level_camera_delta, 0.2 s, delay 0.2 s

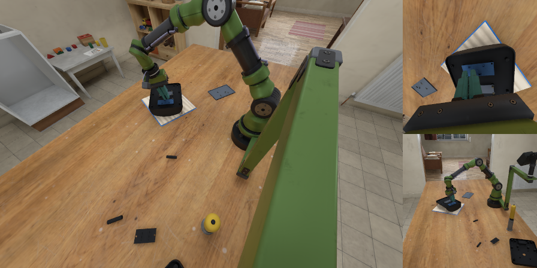R -177 430 548, 22 97 6, -97 23 -10, 6. Camera 537, 0 81 59, 100 0 0

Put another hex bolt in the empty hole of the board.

R465502481511526518494
